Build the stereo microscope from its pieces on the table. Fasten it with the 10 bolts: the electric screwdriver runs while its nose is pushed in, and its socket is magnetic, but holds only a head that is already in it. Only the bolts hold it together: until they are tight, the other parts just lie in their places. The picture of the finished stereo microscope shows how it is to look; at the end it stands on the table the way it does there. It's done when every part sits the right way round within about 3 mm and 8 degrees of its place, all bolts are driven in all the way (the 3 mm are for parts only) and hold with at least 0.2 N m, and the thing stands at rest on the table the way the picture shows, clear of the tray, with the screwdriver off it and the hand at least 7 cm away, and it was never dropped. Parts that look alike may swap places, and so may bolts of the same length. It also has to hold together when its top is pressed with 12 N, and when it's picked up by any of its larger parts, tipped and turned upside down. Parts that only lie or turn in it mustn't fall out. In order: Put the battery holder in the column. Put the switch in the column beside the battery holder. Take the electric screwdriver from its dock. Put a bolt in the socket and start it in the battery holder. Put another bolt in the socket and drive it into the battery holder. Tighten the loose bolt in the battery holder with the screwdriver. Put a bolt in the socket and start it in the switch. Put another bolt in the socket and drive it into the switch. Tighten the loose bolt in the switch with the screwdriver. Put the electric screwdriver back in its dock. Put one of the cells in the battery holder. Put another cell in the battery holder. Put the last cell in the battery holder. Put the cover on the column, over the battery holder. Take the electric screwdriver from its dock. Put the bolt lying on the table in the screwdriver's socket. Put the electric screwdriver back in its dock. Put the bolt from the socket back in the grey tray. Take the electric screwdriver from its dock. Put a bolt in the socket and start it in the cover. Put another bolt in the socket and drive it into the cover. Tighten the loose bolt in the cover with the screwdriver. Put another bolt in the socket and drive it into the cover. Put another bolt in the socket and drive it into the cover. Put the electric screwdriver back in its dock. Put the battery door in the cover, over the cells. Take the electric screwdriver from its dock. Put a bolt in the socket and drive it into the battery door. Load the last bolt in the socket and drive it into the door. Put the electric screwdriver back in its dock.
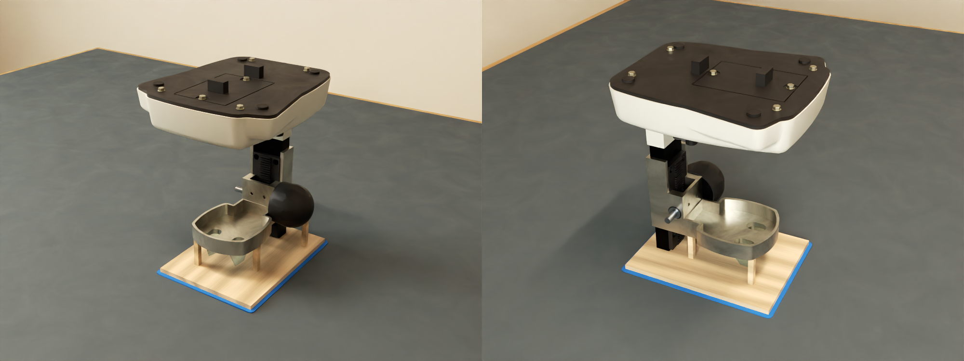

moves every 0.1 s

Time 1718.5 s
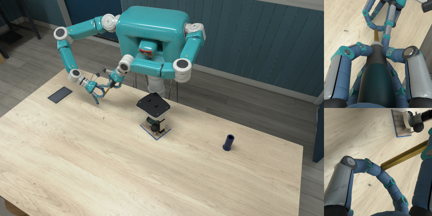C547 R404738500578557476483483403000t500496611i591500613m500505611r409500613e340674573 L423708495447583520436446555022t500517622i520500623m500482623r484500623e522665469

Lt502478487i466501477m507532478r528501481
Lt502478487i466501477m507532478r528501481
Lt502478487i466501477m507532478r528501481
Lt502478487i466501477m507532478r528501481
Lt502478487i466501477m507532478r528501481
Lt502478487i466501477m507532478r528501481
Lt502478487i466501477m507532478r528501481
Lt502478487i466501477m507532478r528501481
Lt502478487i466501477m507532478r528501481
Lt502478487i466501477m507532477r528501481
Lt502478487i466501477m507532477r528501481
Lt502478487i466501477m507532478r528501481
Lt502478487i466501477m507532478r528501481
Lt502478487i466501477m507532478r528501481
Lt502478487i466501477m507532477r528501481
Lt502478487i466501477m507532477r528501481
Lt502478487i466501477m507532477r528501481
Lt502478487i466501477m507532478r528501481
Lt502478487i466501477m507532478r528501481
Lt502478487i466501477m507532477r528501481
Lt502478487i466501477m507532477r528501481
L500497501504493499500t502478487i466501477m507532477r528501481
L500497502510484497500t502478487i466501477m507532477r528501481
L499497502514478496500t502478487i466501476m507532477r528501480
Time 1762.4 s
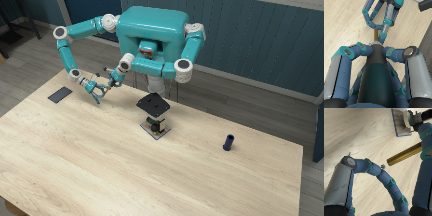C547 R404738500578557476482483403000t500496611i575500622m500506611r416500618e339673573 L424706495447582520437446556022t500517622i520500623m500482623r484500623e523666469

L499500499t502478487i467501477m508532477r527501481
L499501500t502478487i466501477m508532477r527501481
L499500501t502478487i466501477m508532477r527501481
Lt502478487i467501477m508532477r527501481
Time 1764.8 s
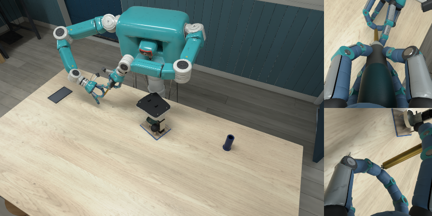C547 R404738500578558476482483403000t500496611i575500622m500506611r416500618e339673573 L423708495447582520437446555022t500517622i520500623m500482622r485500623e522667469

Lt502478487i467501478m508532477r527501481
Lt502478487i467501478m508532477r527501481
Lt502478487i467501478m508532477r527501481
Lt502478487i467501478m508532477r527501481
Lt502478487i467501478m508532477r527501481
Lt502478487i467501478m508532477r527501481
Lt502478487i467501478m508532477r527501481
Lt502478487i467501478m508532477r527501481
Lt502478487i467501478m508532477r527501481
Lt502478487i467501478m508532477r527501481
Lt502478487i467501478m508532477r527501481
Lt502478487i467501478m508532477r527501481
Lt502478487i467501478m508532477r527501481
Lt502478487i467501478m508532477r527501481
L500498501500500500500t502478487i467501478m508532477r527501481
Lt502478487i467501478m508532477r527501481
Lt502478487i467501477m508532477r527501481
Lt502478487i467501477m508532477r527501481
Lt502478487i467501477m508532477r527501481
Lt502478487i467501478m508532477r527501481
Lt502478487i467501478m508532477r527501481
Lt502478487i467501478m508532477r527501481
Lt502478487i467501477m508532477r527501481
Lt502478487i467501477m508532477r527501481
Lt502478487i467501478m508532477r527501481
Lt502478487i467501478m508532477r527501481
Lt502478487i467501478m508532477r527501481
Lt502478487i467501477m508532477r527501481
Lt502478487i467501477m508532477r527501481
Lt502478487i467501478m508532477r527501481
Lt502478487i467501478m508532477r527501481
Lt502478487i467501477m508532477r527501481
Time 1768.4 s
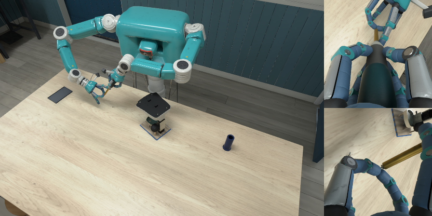C547 R404738500578557476482483403000t500496611i575500622m500506611r416500618e339673573 L423708495446582519429444542022t500517622i520500623m500482622r485500623e523667469

L501498502509486498500t502478487i467501478m508532477r527501481
L501497502504493499500t502478487i467501477m508532477r527501481
Lt502478487i467501478m508532477r527501481
Lt502478487i467501478m508532477r527501481
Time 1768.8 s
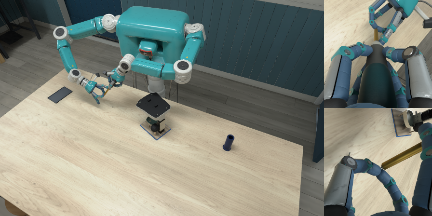C547 R404738500578557476482483403000t500496611i575500622m500506611r416500618e339673573 L423708496446582518423443528022t500517622i520500623m500482622r485500623e523668469

Lt502478487i467501478m508532477r527501481
Lt502478487i467501478m508532477r527501481
L500498501501500500500t502478487i467501478m508532477r527501481
Lt502478487i467501478m508532477r527501481
L501497501t502478487i467501478m508532477r527501481
L501497501t502478487i467501478m508532477r527501481
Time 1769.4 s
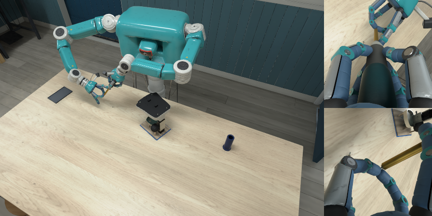C547 R404738500578557476482483403000t500496611i575500622m500506611r416500618e339673573 L423708496446582519423443527022t500517622i520500623m500482622r485500623e523668469

Lt502478487i467501478m508532477r527501481
Lt502478487i467501478m508532477r527501481
Lt502478487i467501478m508532477r527501481
Lt502478487i467501478m508532477r527501481
Lt502478487i467501478m508532477r527501481
Lt502478487i467501478m508532477r527501481
Lt502478487i467501478m508532477r527501481
Lt502478487i467501478m508532477r527501481
Lt502478487i467501478m508532477r527501481
Lt502478487i467501478m508532477r527501481
Lt502478487i467501478m508532477r527501481
Lt502478487i467501478m508532477r527501481
Lt502478487i467501478m508532477r527501481
Lt502478487i467501478m508532477r527501481
Lt502478487i467501478m508532477r527501481
Lt502478487i467501478m508532477r527501481
Lt502478487i467501478m508532477r527501481
Lt502478487i467501478m508532477r527501481
Lt502478487i467501478m508532477r527501481
Lt502478487i467501478m508532477r527501481
Lt502478487i467501478m508532477r527501481
Lt502478487i467501478m508532477r527501481
L500497501504495499500t502478487i467501478m508532477r527501481
L500498501512483496500t502478487i467501478m508532477r527501481
L500498502514479496500t502478487i467501478m508532477r527501481
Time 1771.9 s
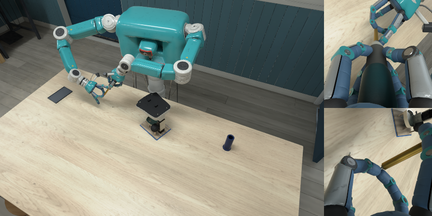C547 R404738500578558476482483403000t500496611i575500622m500506611r416500618e339673573 L423708496446582519419443514022t500517622i520500623m500482622r485500623e523668469

L500498502508487498500t502478487i467501478m508532477r527501481
Lt502478487i467501478m508532477r527501481
Lt502478487i467501478m508532477r527501481
Rt500511490m500481481 Lt502478487i467501478m508532477r527501481
Rt500508493i502500499m500484485r498500498 Lt502478487i467501478m508532477r527501481
Rt500506495i505500498m500488489r497500498 Lt502478487i467501478m508532477r527501481
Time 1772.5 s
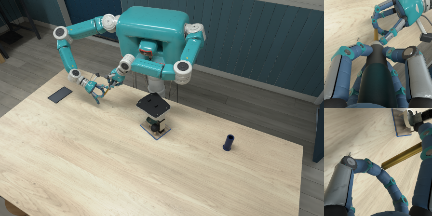C547 R404738500578558476482483403000t500496611i575500622m500506611r416500618e339673573 L423708496445581518417444500022t500517622i520500623m500482622r485500623e523669469

Rt500503498i507500497m500492493r495500497 Lt502478487i467501478m508532477r527501481
Rt500502499i509500496m500494495r493500495 Lt502478487i467501478m508532477r527501481
Rt500503498i508500496m500493494 Lt502478487i467501478m508532477r527501481
Rm500492493r495500496 Lt502478487i467501478m508532477r527501481
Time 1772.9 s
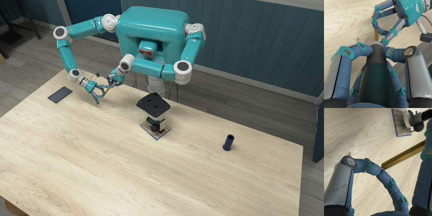C547 R404738500578557476482483403000t500495611i584500618m500506611r413500616e339673573 L423708496445581518417444500022t500517622i520500623m500482622r485500623e523669469

Ri504500497 Lt502478487i467501478m508532477r527501481
Ri505500496 Lt502478487i467501478m508532477r527501481
Ri504500497 Lt502478487i467501478m508532477r527501481
Lt502478487i467501478m508532477r527501481
Lt502478487i467501478m508532477r527501481
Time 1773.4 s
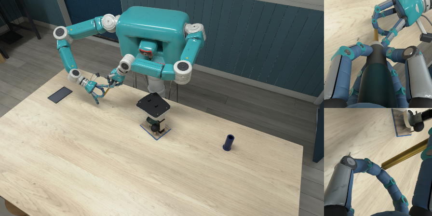C547 R404738500578557476482483403000t500495611i590500614m500506611r412500615e339673573 L423708496445581518417444500022t500517622i520500623m500482622r485500623e523669469

Lt502478487i467501478m508532477r527501481
Lt502478487i467501478m508532477r527501481
Lt502478487i467501478m508532477r527501481
Lt502478487i467501478m508532477r527501481
Lt502478487i467501478m508532478r527501482
Lt502478487i467501478m508532478r527501482
Lt502478487i467501477m508532477r527501481
Lt502478487i467501477m508532477r527501481
Lt502478487i467501478m508532477r527501481
Lt502478487i467501478m508532477r527501481
Lt502478487i467501478m508532477r527501481
Lt502478487i467501478m508532477r527501482
Lt502478487i467501477m508532477r527501481
Lt502478487i467501477m508532477r527501481
Lt502478487i467501478m508532478r527501482
Lt502478487i467501478m508532477r527501481
Rt500502499m500495496r498500499 Lt502478487i467501478m508532477r527501482
Rt500501500m500499500r499500500 Lt502478487i467501477m508532477r527501481
Rt500499500m500501500 Lt502478487i467501477m508532477r527501481
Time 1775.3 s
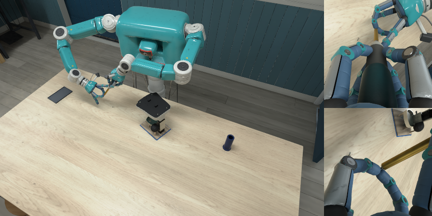C547 R404738500578557476482483403000t500495612i591500613m500506611r411500615e339673573 L423708496445581518417444500022t500517622i520500623m500482622r485500623e523669469

Rt500497500m500503500 Lt502478487i467501478m508532477r527501482
Rt500496500m500504500 Lt502478487i467501478m508532477r527501481
Rt500493500i501500499m500507500r498500499 Lt502478487i467501478m508532477r527501482
Rt500493500i503500498m500505500r495500496 Lt502478487i467501477m508532477r527501481
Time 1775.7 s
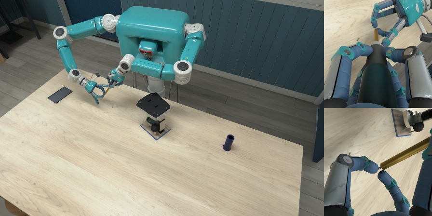C547 R404738500578557476482483403007t500490611i591500613m500510611r412500615e339673573 L423708496445581518417444500022t500517622i520500623m500482622r485500623e523669469

Rt500496500i504500497 Lt502478487i467501477m508532477r527501481
Rr494500495 Lt502478487i467501477m508532477r527501481
Ri503500497r495500496 Lt502478487i467501477m508532477r527501481
Lt502478487i467501477m508532477r527501481
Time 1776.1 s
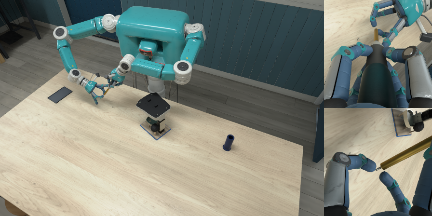C547 R404738500578557476482483403012t500487611i594500611m500512611r406500610e339673573 L423708496445581518417444500022t500517622i520500623m500482622r485500623e523669470

Ri503500497r498500498 Lt502478487i467501477m508532477r527501481
Ri502500498r499500499 Lt502478487i467501477m508532477r527501481
Ri502500498 Lt502478487i467501477m508532477r527501481
Rr498500498 Lt502478487i467501477m508532477r527501481
Ri502500498 Lt502478487i467501477m508532477r527501481
